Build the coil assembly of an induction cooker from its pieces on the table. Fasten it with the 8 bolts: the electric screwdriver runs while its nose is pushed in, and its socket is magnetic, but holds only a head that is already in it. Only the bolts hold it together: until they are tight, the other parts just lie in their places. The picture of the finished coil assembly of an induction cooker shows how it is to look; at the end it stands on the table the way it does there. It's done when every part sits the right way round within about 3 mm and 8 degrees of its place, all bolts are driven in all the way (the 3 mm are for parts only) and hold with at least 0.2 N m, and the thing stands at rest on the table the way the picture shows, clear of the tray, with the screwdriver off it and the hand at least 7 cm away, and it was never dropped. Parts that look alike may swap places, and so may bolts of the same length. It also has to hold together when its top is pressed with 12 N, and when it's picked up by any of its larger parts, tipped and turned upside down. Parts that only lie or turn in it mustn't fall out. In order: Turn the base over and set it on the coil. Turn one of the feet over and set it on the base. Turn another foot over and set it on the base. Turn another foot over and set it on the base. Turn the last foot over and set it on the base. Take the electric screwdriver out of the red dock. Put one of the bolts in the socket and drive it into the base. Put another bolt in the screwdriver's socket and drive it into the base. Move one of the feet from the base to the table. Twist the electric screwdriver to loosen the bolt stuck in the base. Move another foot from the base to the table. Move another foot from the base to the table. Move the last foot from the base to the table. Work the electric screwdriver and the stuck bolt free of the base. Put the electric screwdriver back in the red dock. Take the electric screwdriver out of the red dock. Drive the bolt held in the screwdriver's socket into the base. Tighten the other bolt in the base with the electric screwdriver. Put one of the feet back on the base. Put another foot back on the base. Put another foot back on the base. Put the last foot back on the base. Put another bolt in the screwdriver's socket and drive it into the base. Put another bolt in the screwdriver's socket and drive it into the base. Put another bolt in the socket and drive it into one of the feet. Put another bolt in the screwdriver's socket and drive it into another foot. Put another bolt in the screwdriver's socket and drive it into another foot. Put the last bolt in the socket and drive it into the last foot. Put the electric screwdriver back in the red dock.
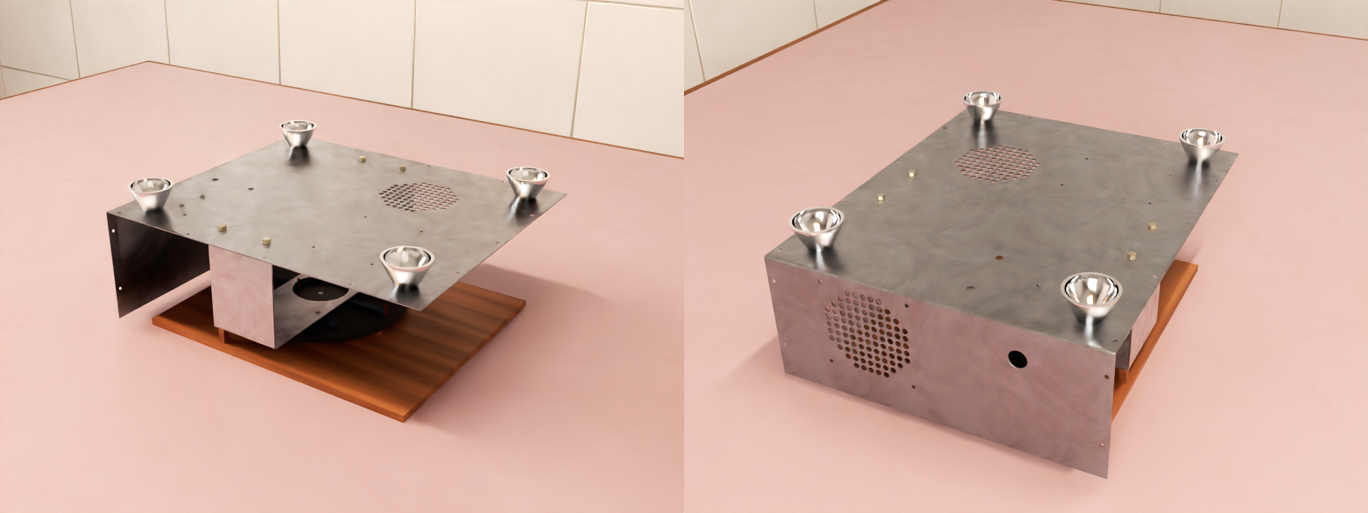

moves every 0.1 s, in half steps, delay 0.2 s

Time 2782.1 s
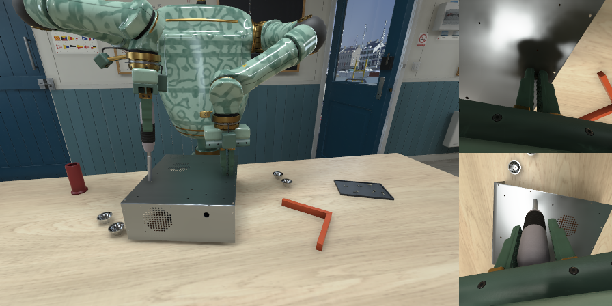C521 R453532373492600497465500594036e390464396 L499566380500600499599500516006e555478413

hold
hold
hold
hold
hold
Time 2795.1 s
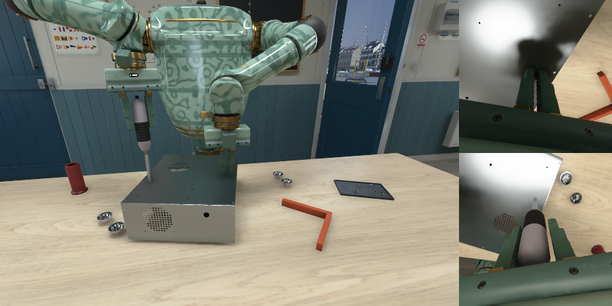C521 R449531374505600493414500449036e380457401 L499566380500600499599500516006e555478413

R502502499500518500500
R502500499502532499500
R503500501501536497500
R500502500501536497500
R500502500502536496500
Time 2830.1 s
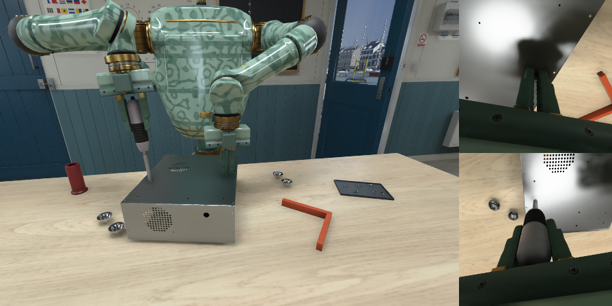C521 R448532373509599495598492516030e376478403 L499566380500600499599500516006e555479413

R502504499
hold
R498502497503498498500
R495500496503498493500
R493496492505498492500
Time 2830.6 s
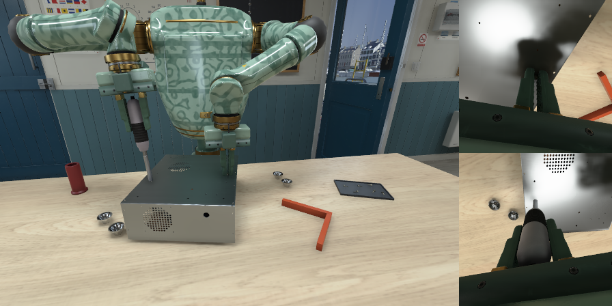C521 R447532372510599496598491517030e376478403 L499566380500600499599500516006e555479413

R491494493507498491500
R492492491508500490500
R494492490509500492500
R497492490508500493500
R499496494506500494500
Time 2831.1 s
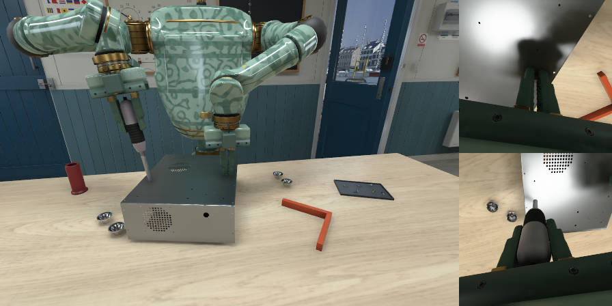C521 R445532370515599502598485516031e374478404 L499566380500600500599500516006e555479413

hold
R499494498
hold
hold
hold
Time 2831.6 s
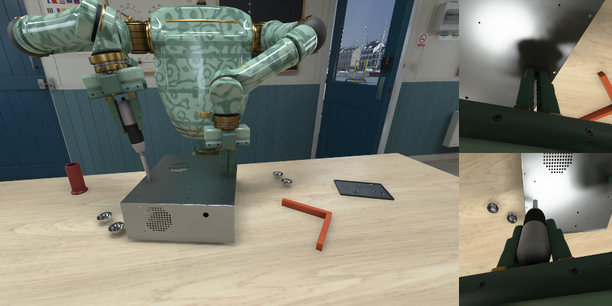C521 R445532370515599503598485516031e374478404 L499566380499600500599501516006e555479413

hold
R501496497
hold
hold
hold
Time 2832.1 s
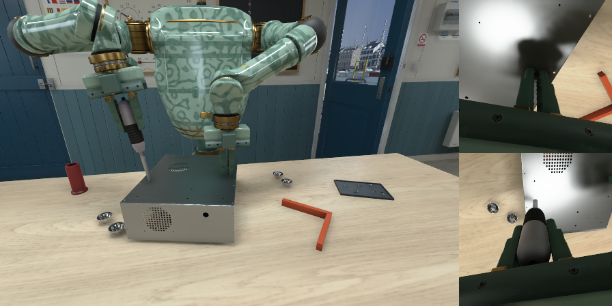C521 R445532370515599503598485516030e374478404 L499566380500600500599501516006e555479413

R498498497503500493500
R496500498501500490500
R496498498
R495498496501498490500
R492498495502500487500
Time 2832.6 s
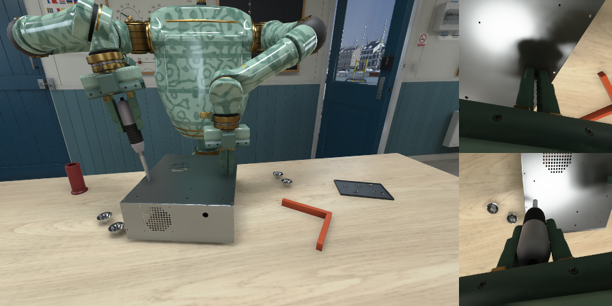C521 R445532370517599504597483516031e374478405 L499566380499600499599501516006e555479413

R495496496503500489500
R497498495502500492500
R497498495504500491500
R499498498
R502496499
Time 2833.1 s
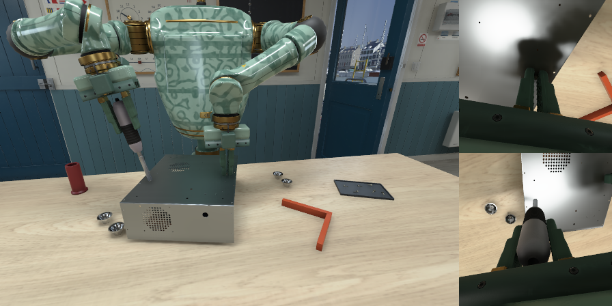C521 R442532370523597505596476515031e370480407 L499566380500600500599500516006e555479413

hold
R503496498
R503496498
R503496498
hold
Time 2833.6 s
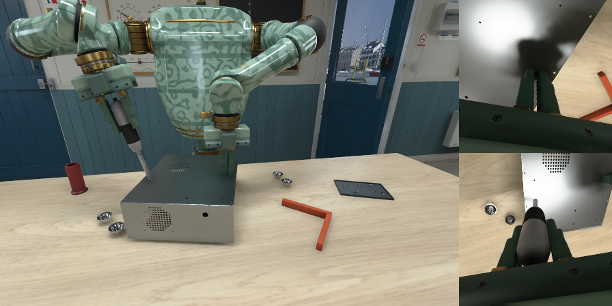C521 R442531370523597504596476515031e370480407 L499566380500600500599500516006e555479413

hold
hold
hold
hold
R502500499
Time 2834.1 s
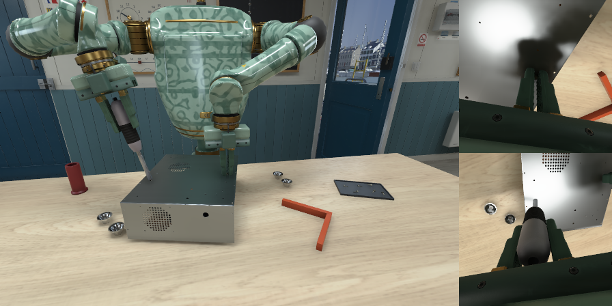C521 R442531370523597504596476516031e370479407 L499566380500600500599500516006e555479413

R502498499
hold
hold
hold
hold
